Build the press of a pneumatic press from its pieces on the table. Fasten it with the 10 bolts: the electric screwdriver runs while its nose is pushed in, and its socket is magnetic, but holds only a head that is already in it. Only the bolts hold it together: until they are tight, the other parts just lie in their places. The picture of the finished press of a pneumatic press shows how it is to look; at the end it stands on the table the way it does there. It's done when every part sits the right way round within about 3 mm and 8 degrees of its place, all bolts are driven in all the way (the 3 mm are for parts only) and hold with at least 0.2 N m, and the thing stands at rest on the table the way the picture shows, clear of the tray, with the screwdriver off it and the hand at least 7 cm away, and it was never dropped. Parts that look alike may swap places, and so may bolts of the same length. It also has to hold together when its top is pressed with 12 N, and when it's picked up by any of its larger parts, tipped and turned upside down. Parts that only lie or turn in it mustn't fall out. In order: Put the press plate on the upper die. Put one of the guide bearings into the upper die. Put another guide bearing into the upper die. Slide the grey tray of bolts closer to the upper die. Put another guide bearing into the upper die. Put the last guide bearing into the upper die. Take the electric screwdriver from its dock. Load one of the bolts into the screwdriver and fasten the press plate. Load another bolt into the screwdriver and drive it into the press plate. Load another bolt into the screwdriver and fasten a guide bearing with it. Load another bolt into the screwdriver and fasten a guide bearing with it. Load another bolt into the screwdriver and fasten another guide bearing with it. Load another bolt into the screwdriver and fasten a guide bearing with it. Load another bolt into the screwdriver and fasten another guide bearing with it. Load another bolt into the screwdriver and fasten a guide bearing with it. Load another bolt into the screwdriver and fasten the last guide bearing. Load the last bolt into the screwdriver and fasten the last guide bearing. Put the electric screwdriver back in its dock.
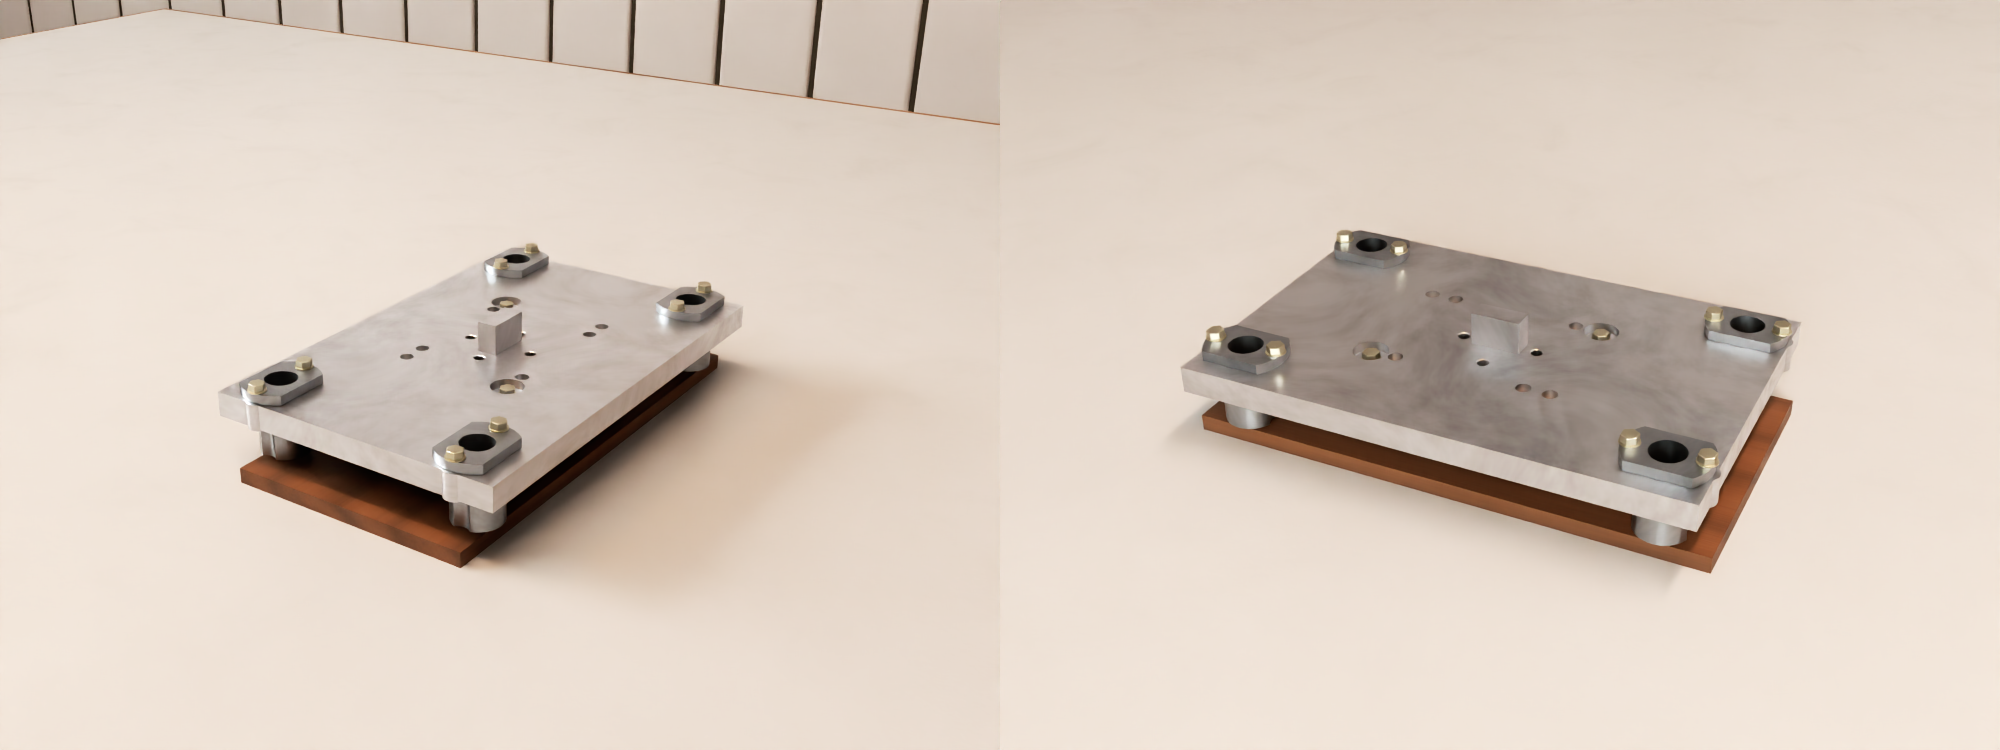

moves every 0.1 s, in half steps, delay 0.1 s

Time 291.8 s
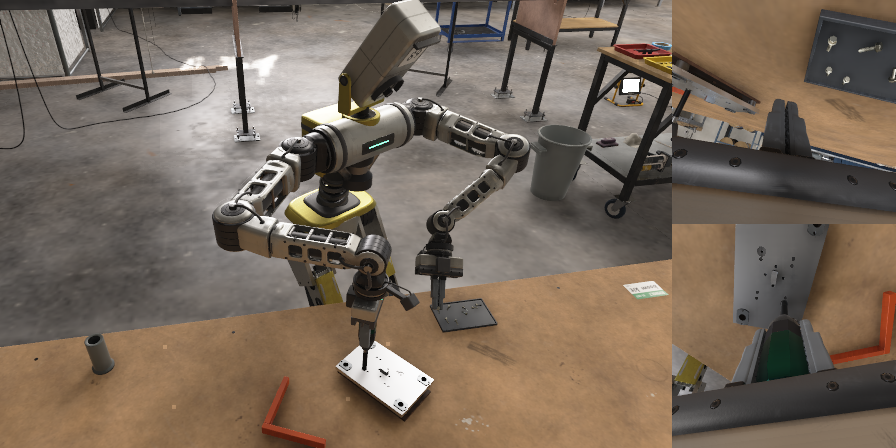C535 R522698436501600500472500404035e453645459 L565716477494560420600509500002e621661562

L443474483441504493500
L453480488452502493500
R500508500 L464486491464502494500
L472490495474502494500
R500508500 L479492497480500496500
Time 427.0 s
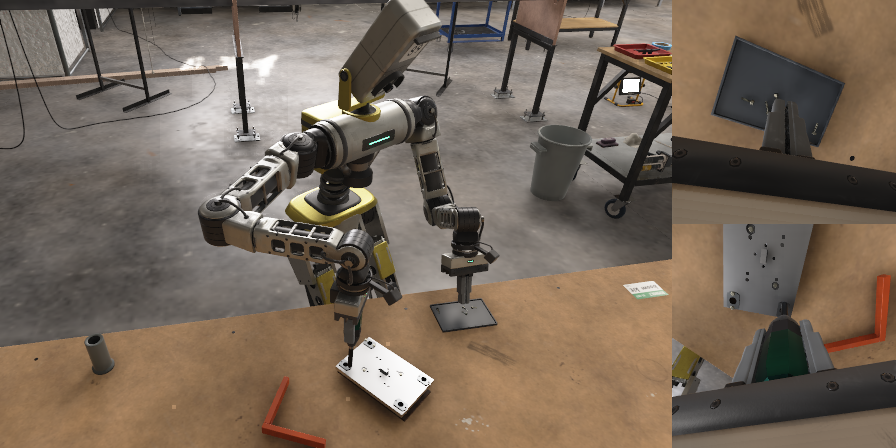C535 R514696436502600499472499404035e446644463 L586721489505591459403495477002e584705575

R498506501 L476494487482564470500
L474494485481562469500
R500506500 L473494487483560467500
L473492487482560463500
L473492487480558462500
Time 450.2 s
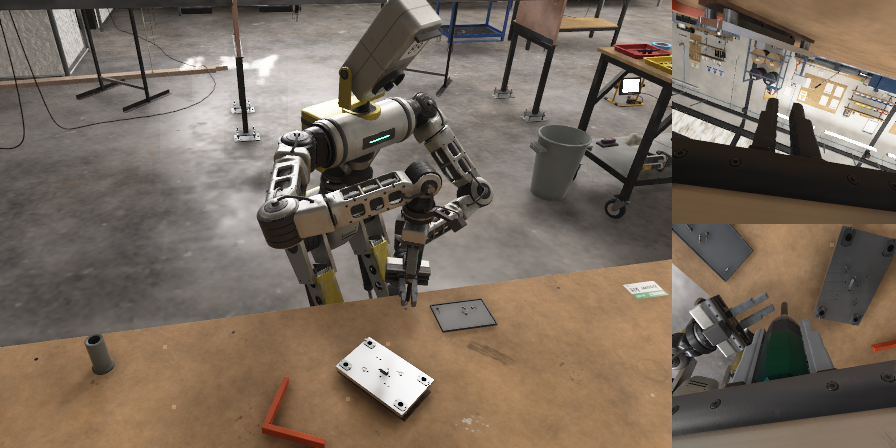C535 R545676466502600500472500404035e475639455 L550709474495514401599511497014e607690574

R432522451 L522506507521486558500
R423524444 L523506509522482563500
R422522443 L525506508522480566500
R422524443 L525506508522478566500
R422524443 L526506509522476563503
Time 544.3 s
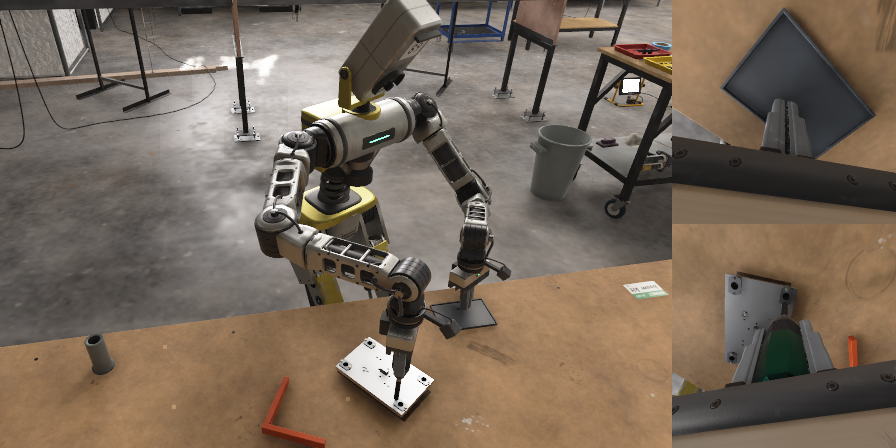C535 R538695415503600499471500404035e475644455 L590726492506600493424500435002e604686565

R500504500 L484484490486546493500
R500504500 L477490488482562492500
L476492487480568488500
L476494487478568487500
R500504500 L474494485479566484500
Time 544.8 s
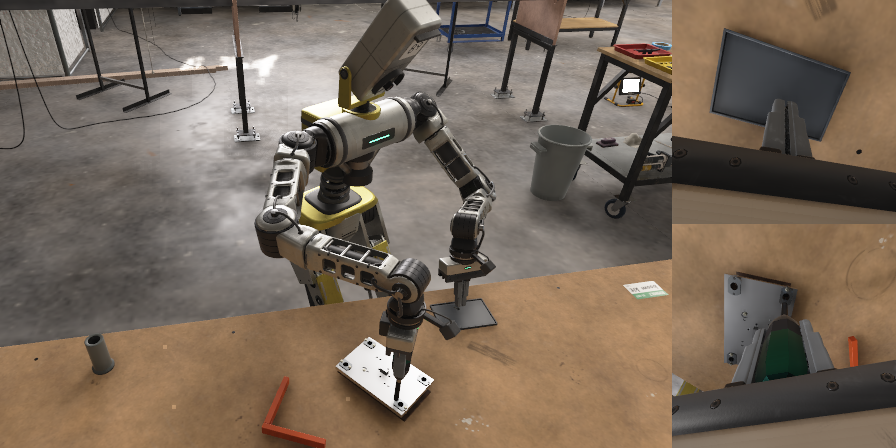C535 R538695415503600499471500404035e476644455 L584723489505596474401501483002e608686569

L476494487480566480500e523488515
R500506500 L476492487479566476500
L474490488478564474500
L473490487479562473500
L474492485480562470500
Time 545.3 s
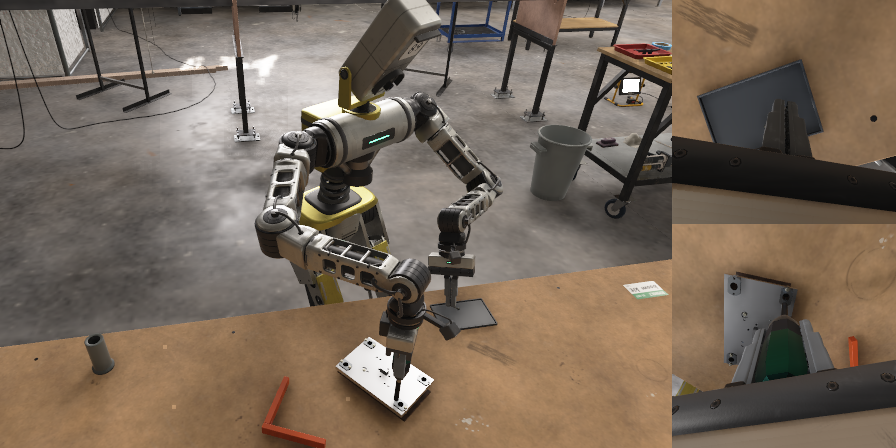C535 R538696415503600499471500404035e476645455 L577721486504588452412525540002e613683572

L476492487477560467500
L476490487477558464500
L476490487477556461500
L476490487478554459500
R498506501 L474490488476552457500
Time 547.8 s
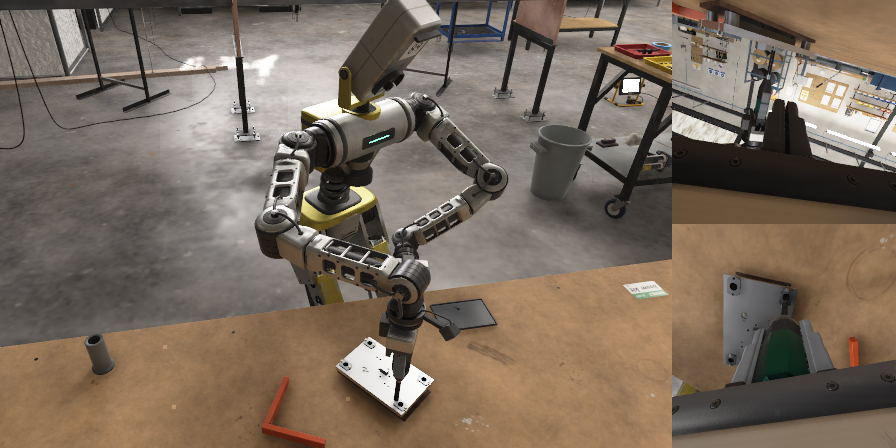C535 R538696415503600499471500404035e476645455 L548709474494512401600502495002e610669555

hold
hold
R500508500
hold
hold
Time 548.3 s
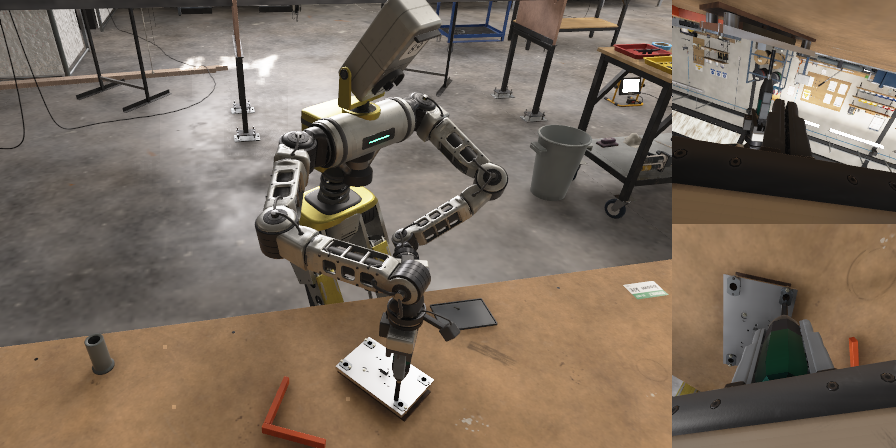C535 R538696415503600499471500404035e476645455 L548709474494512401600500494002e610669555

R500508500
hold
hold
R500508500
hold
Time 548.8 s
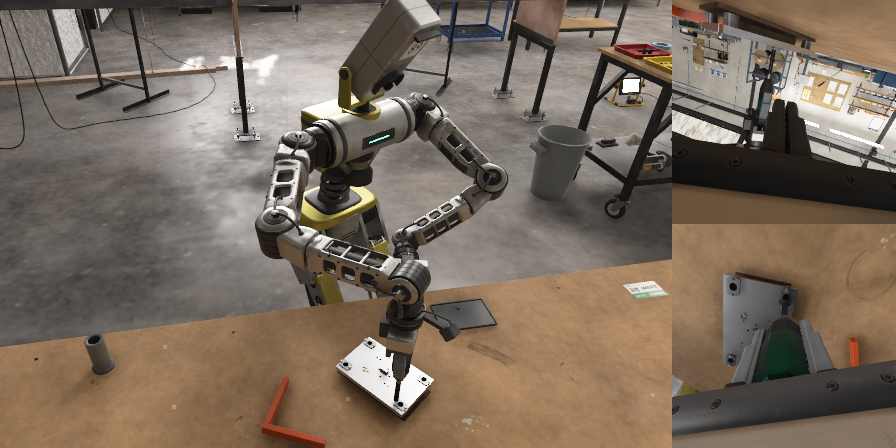C535 R538697415503600499471500404035e476645455 L548709474494512401600500494002e610669555

R500510500
hold
hold
hold
hold
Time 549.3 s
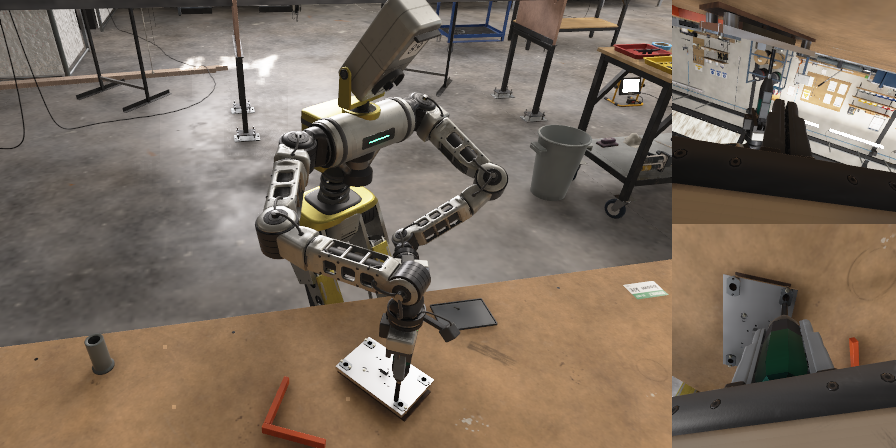C535 R538697415503600499471500404035e476645455 L548709474494512401600500494002e610669555

hold
hold
hold
R500508500
R500510500
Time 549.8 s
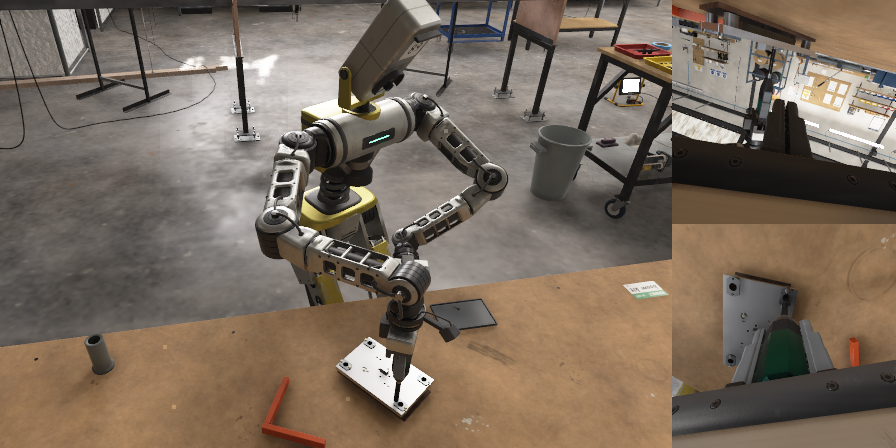C535 R538697415503600499471500404035e476645455 L548709474494512401600500494002e610669555

hold
hold
hold
hold
hold
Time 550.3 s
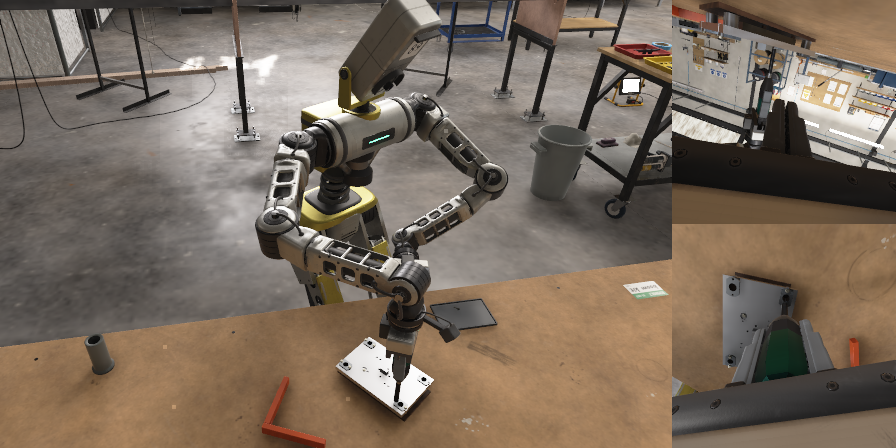C535 R538697415503600499472500404035e476645455 L548709474494512401600500494002e610669555

hold
hold
hold
hold
hold
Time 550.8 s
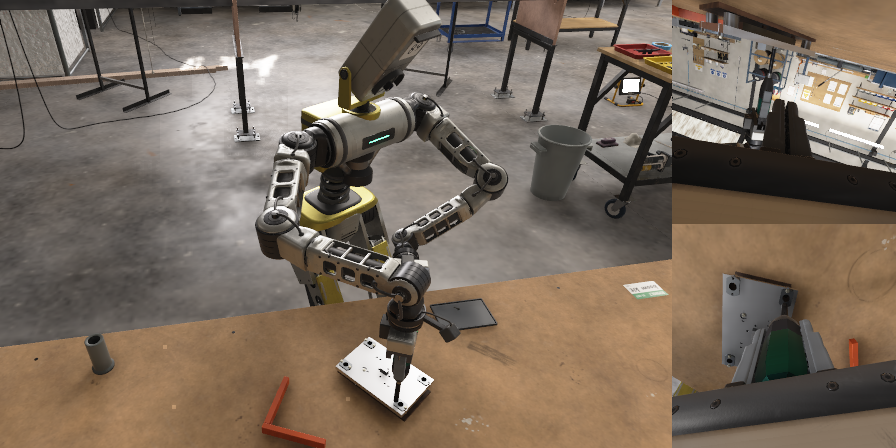C535 R538697415503600499473500404035e476645455 L548709474494512401600500494002e610669555

hold
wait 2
R498510501
hold
R500508500
hold
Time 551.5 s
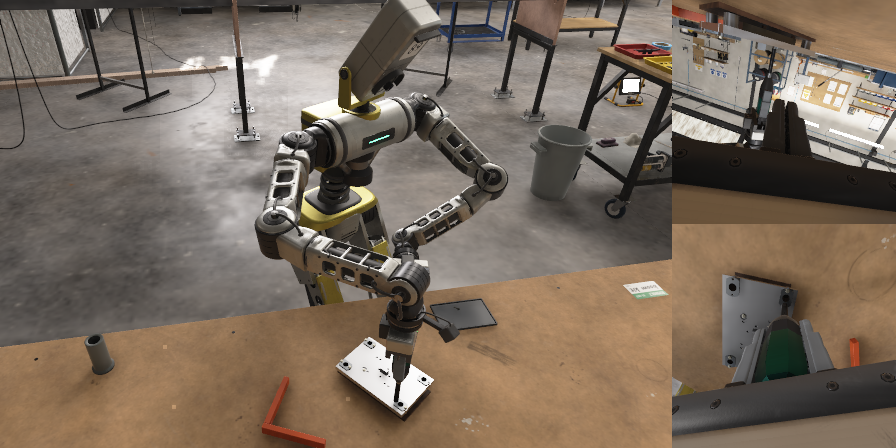C535 R538697415503600499472500404035e476645455 L548709474494512401600500494002e610669555

hold
hold
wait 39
R498502501
R498490501
R500476506e497484500
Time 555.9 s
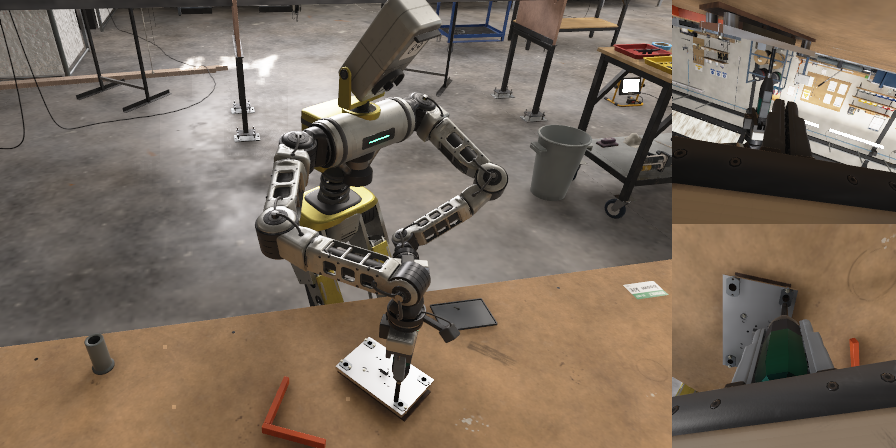C535 R538697415503600499472500404035e475645455 L548709474494512401600500494002e610669555

R502460514
R507452536
R513460565
R519462589
R516464599
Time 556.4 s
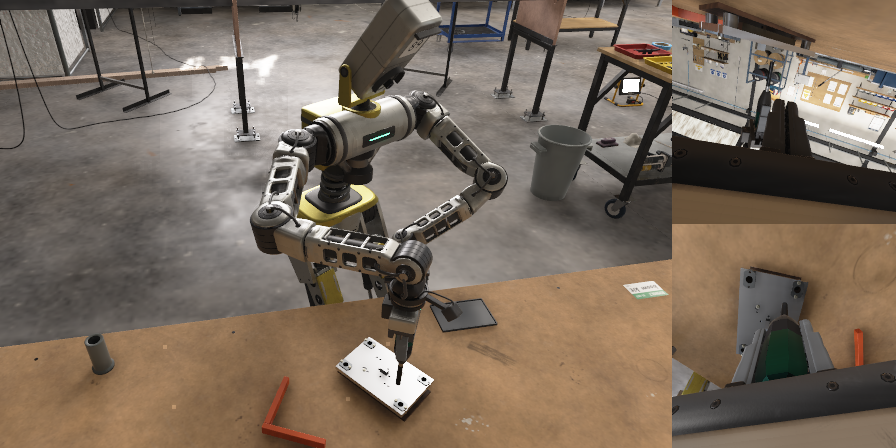C535 R540688425503600499471500404035e472642455 L549709474494512401600500494002e609668555

R518466601e494488500
R519466599
R519466599
R519466602
R519466602
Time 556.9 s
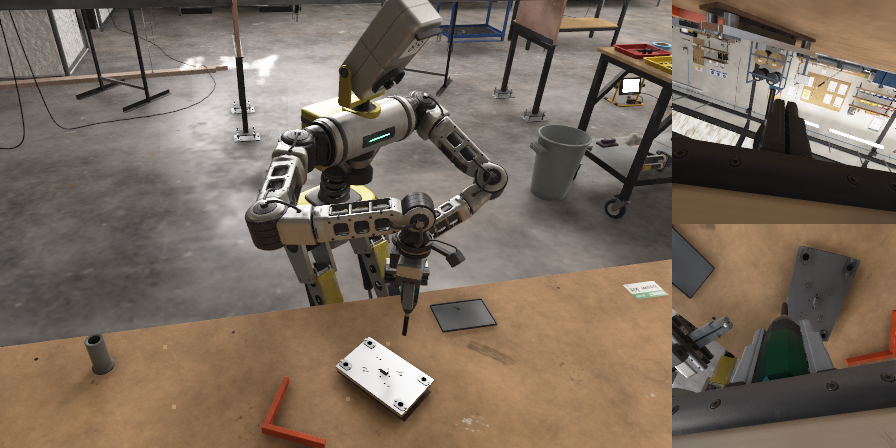C535 R545679452503600499471500404035e473639455 L548709474494512401600500494002e609668555

R519466597e530482498 L500500500
R515476582 Le502502499
R510492557e523492499
R507506533
R506510516
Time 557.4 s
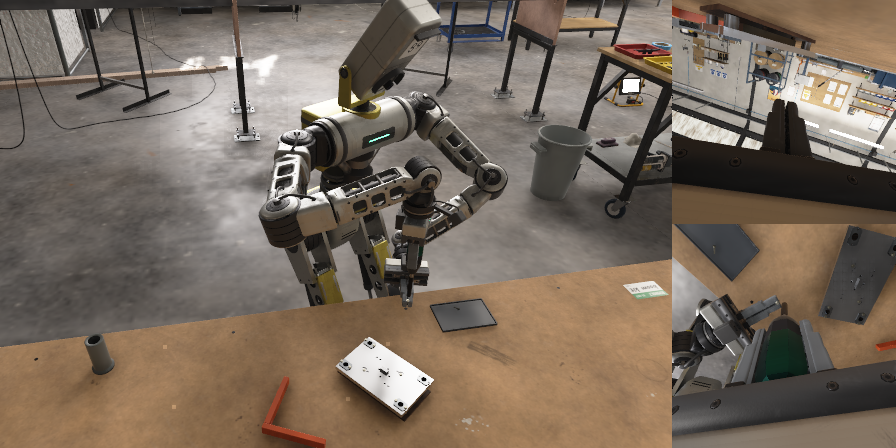C535 R548674473503600499471500404035e479637455 L549709474494512401600500494002e609668555

R502518509
R500516503
R500510500
hold
hold
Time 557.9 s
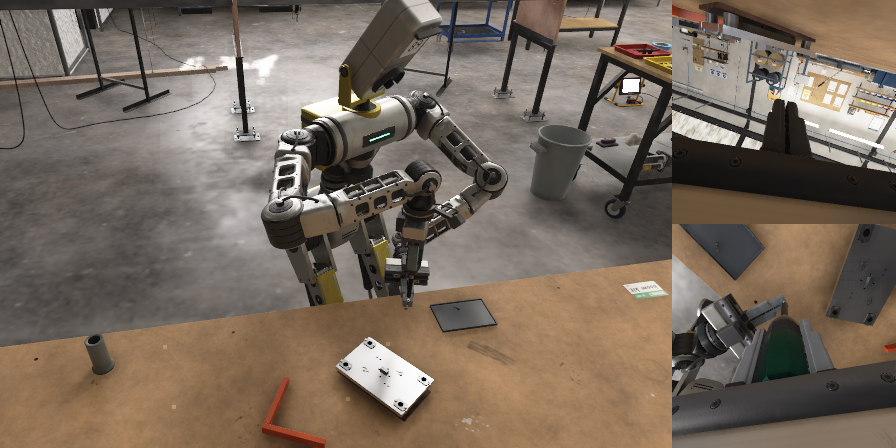C535 R549678474503600499471500404035e480639455 L548709474494512401600500494002e609668555

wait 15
R498500501
R498502501
R498504501
R500504500
R500506500
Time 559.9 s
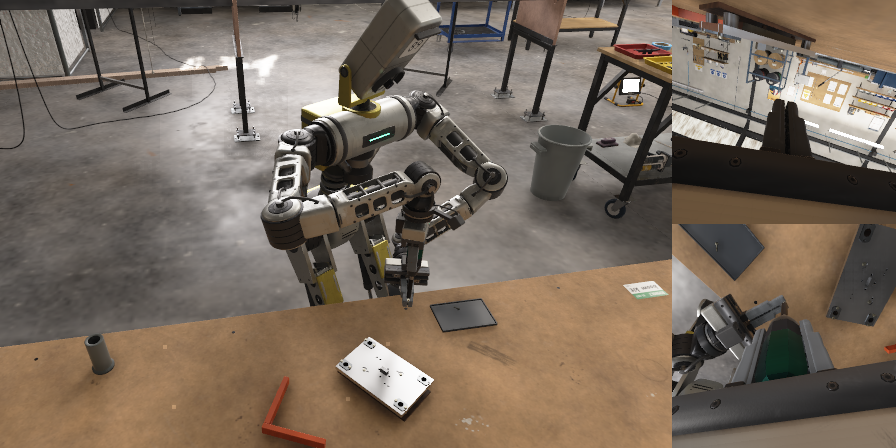C535 R549679474503600499472500404035e479639455 L548709474494512401600500494002e609668555

R500506500
R500506500
R500508500
R498510501 L500498500
R498512501
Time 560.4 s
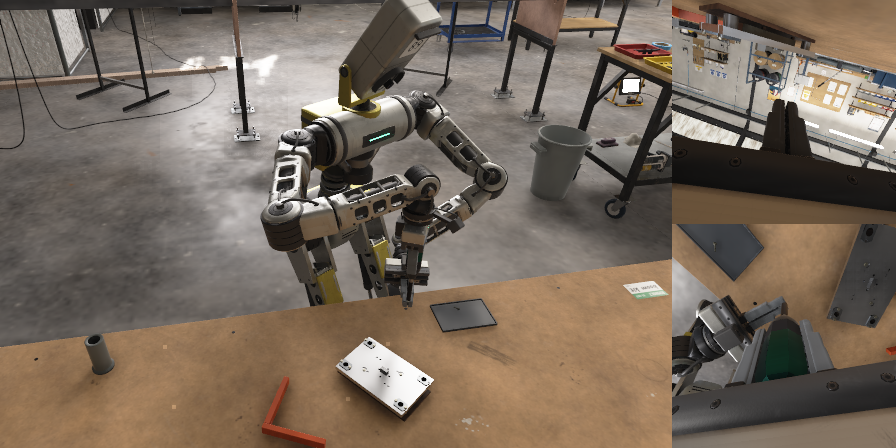C535 R549681474503600499471500404035e479640455 L549710474494512401600500494002e609668555

R498512501
hold
hold
hold
R500504500
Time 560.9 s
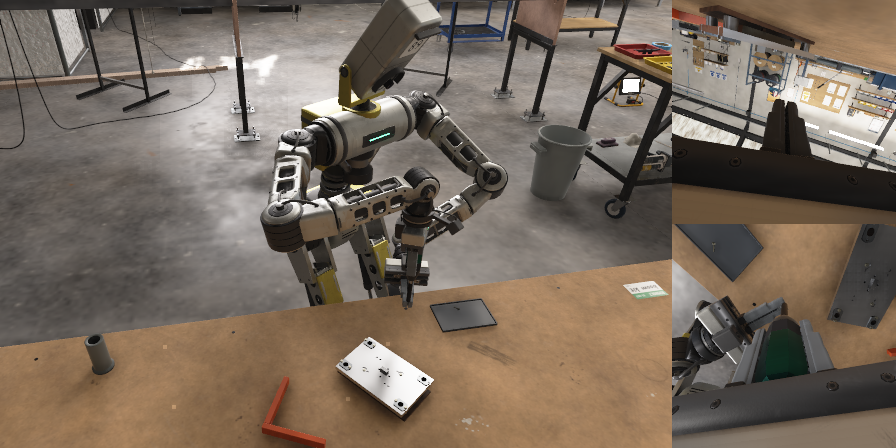C535 R549682474503600499472500404035e479640455 L548710474494513401600500494001e609668555

R500500500 L500494500497500500500
R500496503
R500496503 L500496500
hold
hold
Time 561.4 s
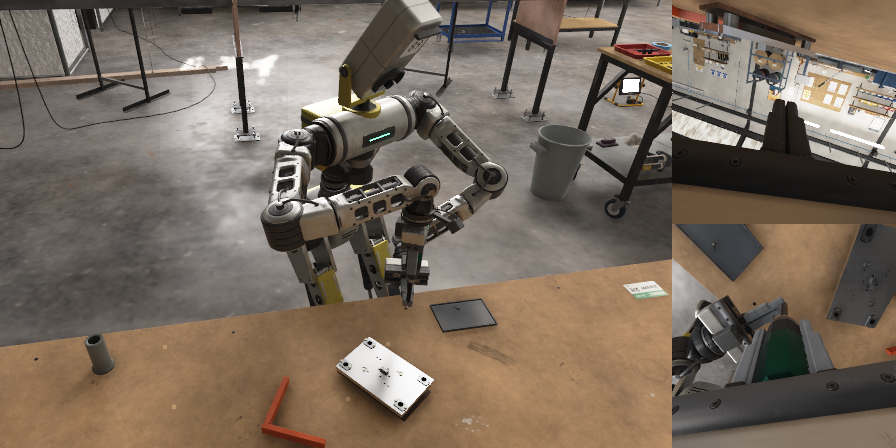C535 R549681474503600499471500404035e479640455 L548709474494512401600500494001e609668555

hold
hold
hold
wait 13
L499500498500500500514
L499500498500500500513
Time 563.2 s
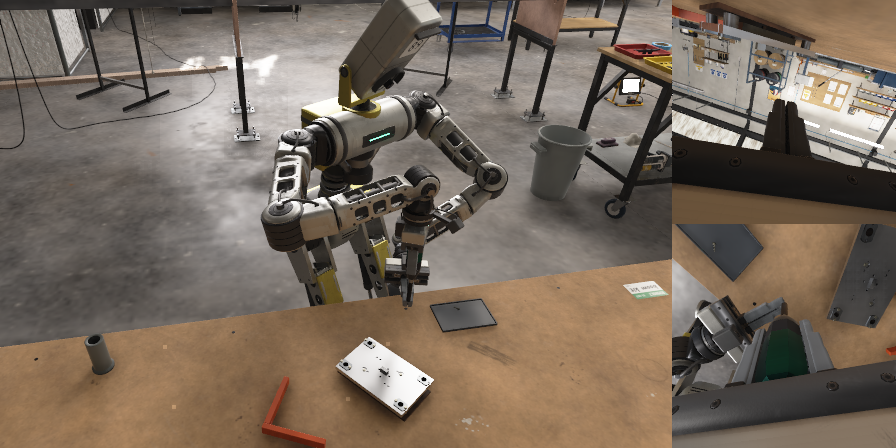C535 R549681474503600499471500404035e479640455 L548709474494512401600500494001e609668555

hold
hold
R500490494
R500478484
R497472479
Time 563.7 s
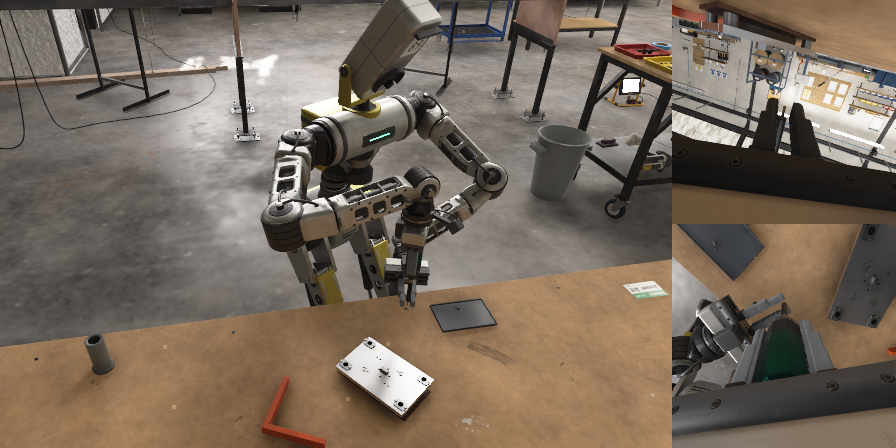C535 R549680474503600500471500404035e479640455 L548709474494512401600500494014e609668555

R499472480
R500478484
R500484487
R498488491
hold
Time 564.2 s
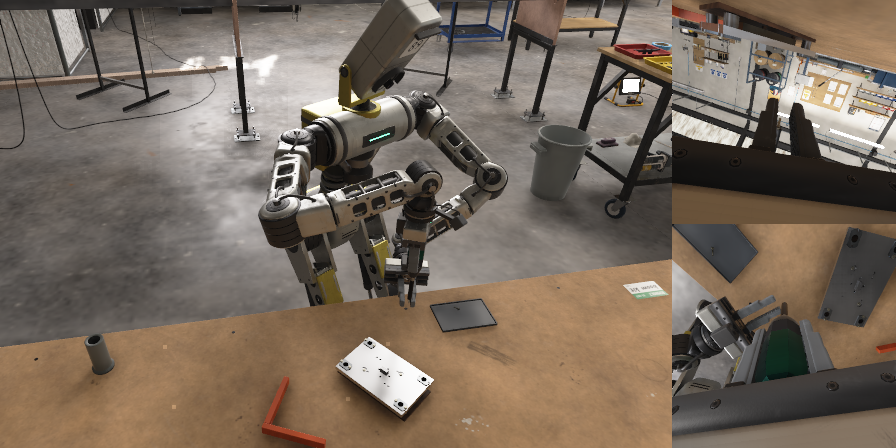C535 R548675469503600499471500404035e478638455 L548709474494512401600500494014e609668555

hold
hold
hold
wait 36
R502500496 L503500500501500502500
R502506480 L514504504512498505500
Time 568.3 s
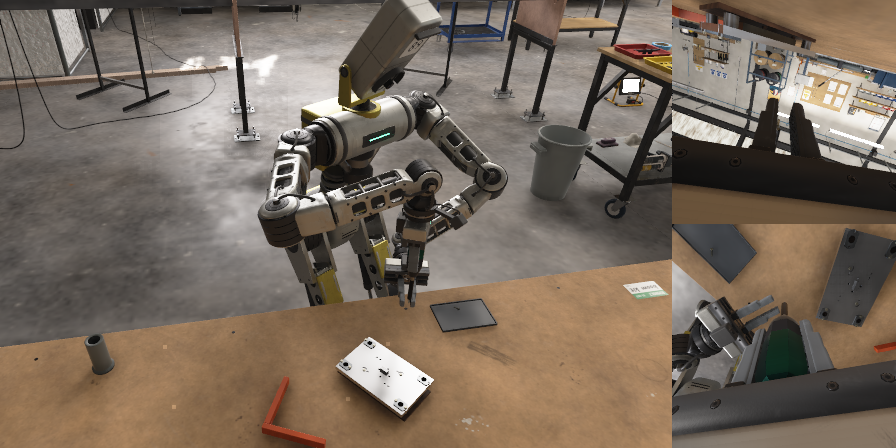C535 R548675469503600499471500404035e478638455 L548709474494512401600500494014e609668555

R503512461 L525508508525496510503
R505520435 L538514510541494517500
R508526417 L547516512554492523495
R509530408 L554516517560490525500e538412504
R510530407 L554516523562488523500
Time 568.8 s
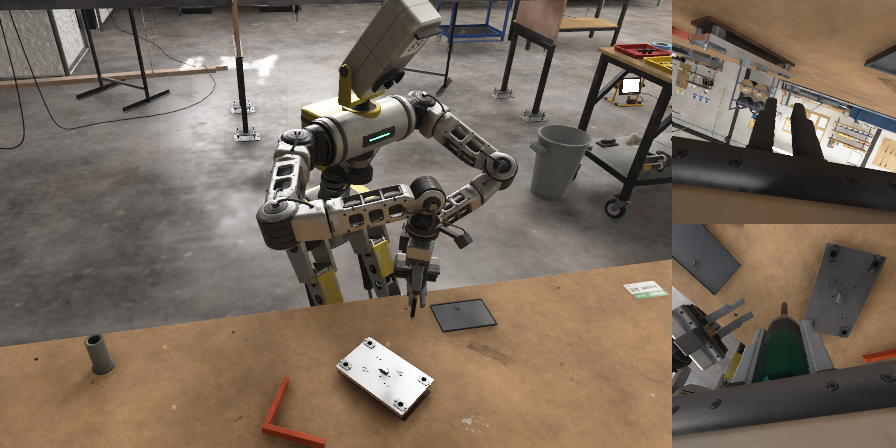C535 R550680453503600500471501404035e478640455 L558712476495544410599515502012e618655557

R508526414 L553518525564484522500
R507524423 L551516525562482520500
R507520444 L549514524558480516500
R506518464 L548510522554478514500e487434488
R505516478e506498500 L551508522554476511503e495480497
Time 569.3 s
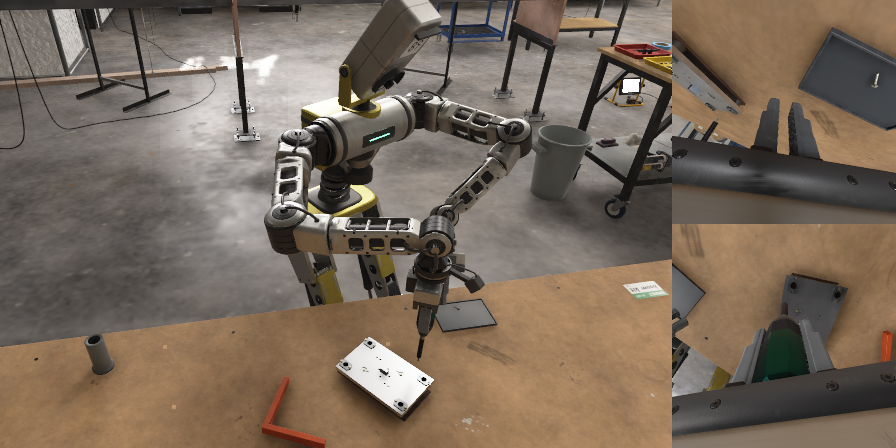C535 R551687434503600500471500404035e482642455 L572716482495583445593524529012e618631555

R502518487 L552510527560474509500e496508495
R502514493 L549510529562474508495
R500512497 L543506529555476506500
R500508500 L534506524545482504500
L524508519534486503500
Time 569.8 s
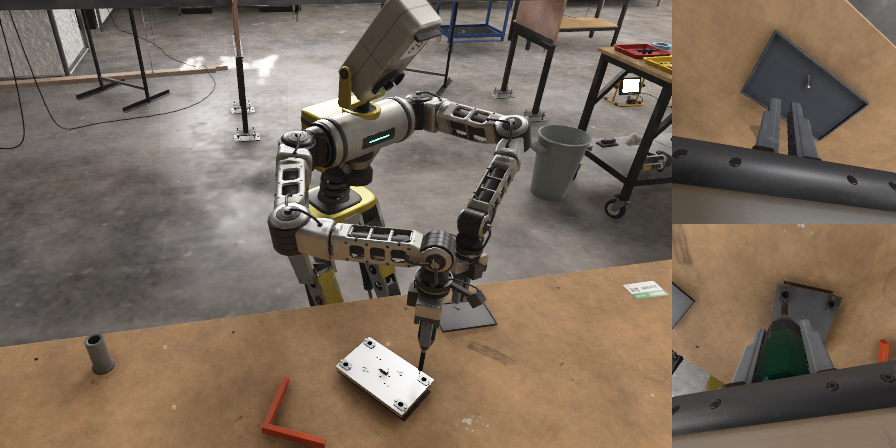C535 R552692431503600499471500404035e482643455 L585718489496600492581508558010e616634551

L515510511520490502500
L508514506510494499500
L505516503504498499500
L503514503
L501510502500500500500
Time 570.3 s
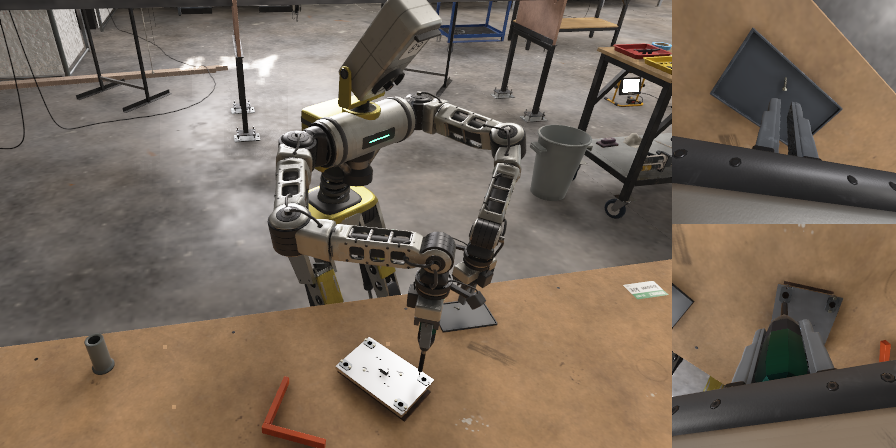C535 R552692431503600499471500404035e482643455 L588721491496600506577500563010e614638549

hold
hold
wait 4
L500500500
hold
hold
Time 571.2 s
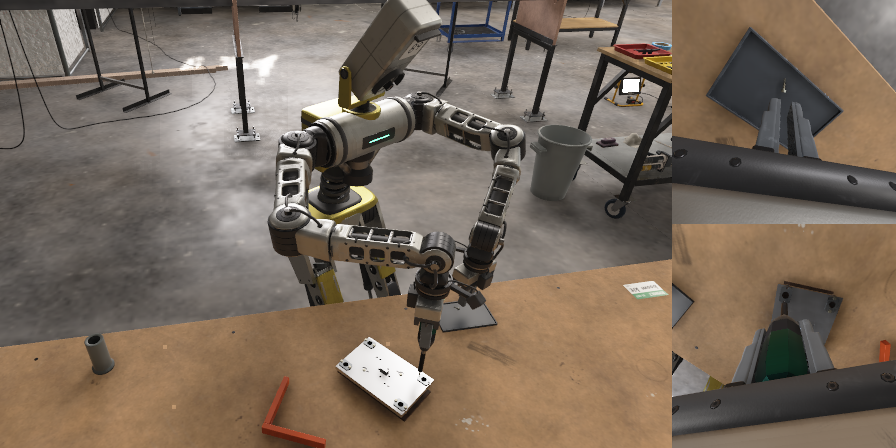C535 R552692431503600499471500404035e482643455 L588722491496600505577500563010e614638549

hold
hold
hold
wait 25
L501500502500502500500
R501500502 L511496509500514500500
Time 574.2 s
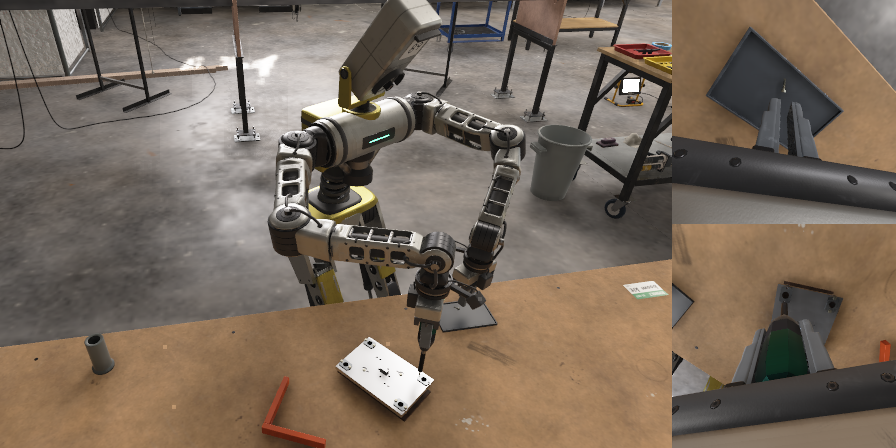C535 R552692431503600499471500404035e482643455 L588722491496600505578500563010e614638549

R501502502 L521494519500526500505
R500502503 L536490530500542500500
R498502501 L545488538500554500500
L545488538500554500500e530484535
R500502500e500502500 L539490533500548500500
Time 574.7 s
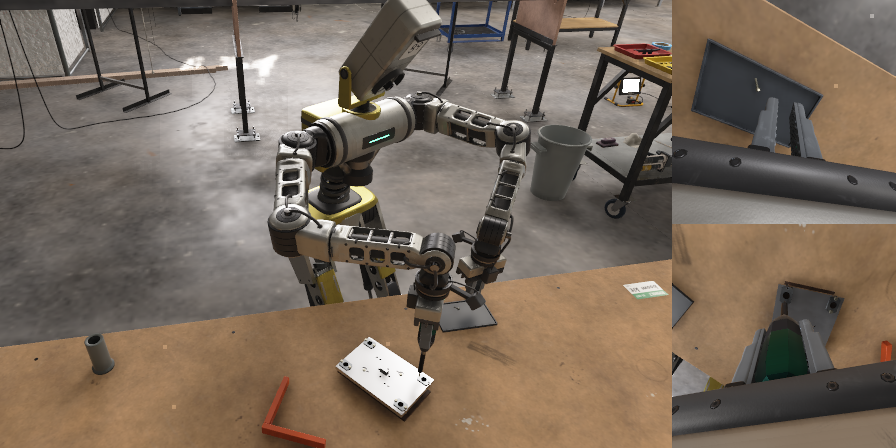C535 R552693432503600499471500404035e482643455 L596720498498600506594500533015e621636557

L528498523500536500500e515494521
R502502499 L520506517502522499500
L512506508500512500500
L505514506500506500500
R500498503 L503514500
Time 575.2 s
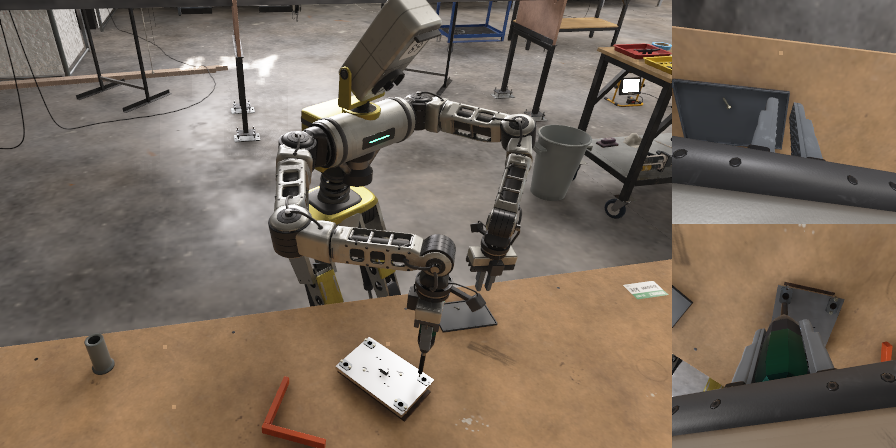C535 R552693431503600499472500404035e482644455 L602720502499600507600500509015e623636561

L500510500
R497498503 L500506500500500500500
hold
R497498500
R499500498
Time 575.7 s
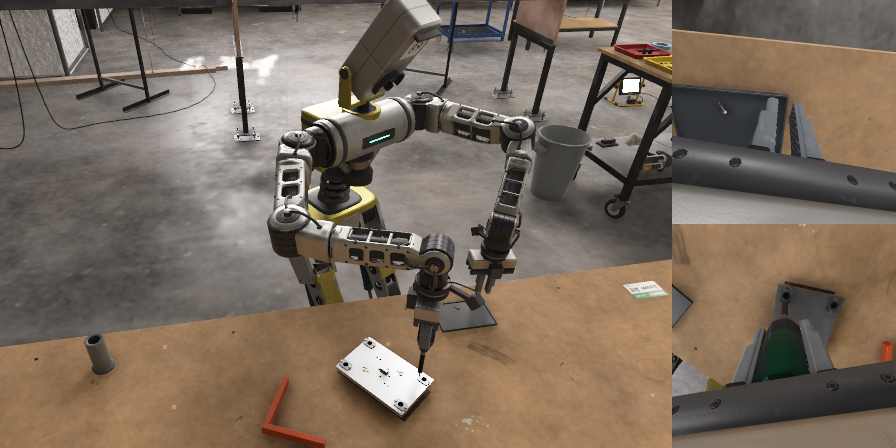C535 R552693432503600499471500404035e482644455 L602722502499600507600500509015e623637560

R502502499
hold
hold
hold
hold
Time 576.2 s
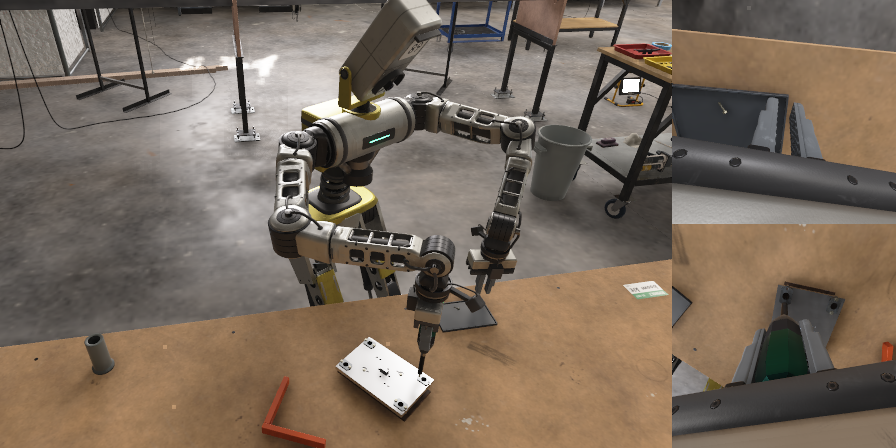C535 R552694431503600499471500404035e482644455 L602722502500600507600500509015e623637560

R500498500
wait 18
L493498498501494502503
R500502500 L482494494507480505500
R500504500 L466492487511464507493
R500506500 L449488480513448510500
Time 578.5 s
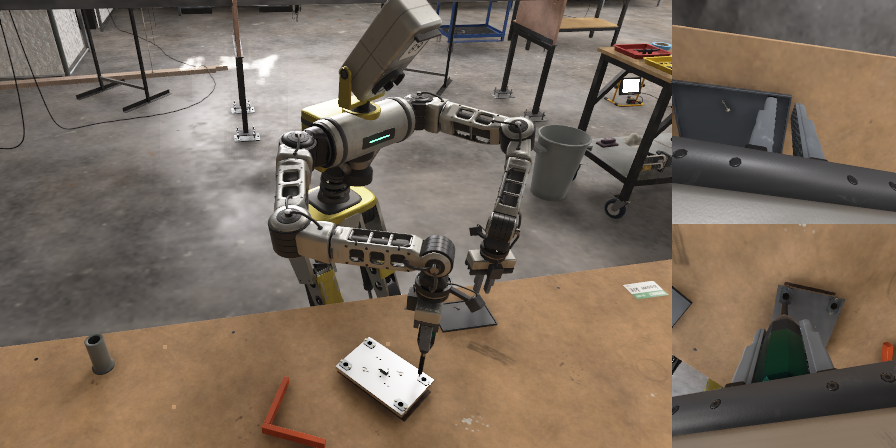C535 R552694431503600499471500404035e482644455 L601722502498600509599501515018e622637559

R500504500 L442486476518440511493e468506462
R500504500e500500500 L444486477521438509500
R500506500 L449490480519446507500e470508468
L461498486515460505500
L478500487508474503500
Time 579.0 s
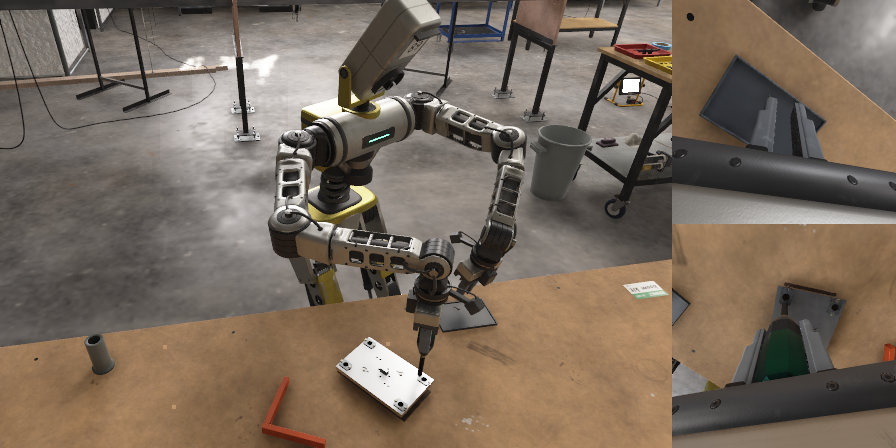C535 R552696431503600499472500404035e482645455 L586719496481596520576501565011e613640549

L486512496505486503500
L493514498
R500506500 L499514498
L500512500500500500500
L500506500
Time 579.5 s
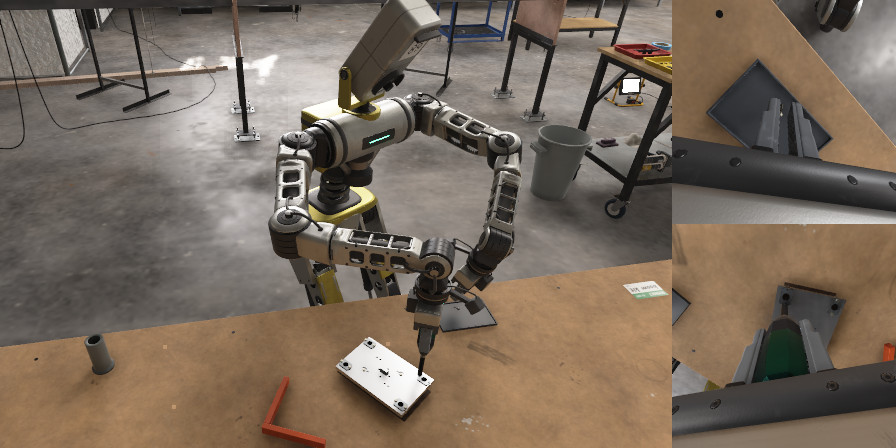C535 R552696431503600499471500404035e482645455 L583721495478595522570500572011e612643548

hold
R500506500
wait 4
R500508500
hold
hold
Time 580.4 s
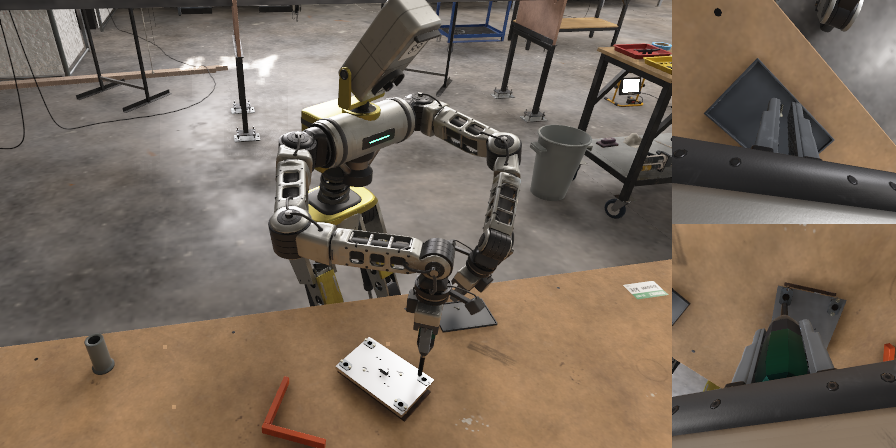C535 R552696431503600499471500404035e482645455 L583722495478595522570500572011e612643548

hold
hold
hold
hold
R500508500
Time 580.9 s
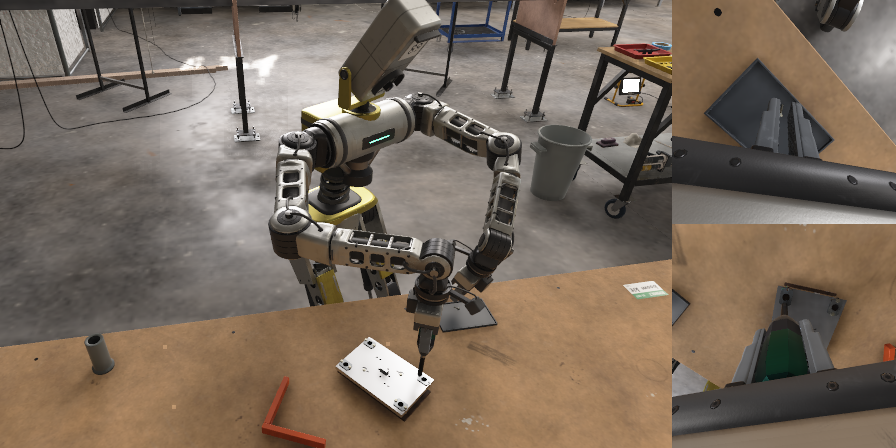C535 R552696431503600499471500404035e482645455 L583722495478595522570500572011e612643548

hold
hold
hold
hold
R498508501
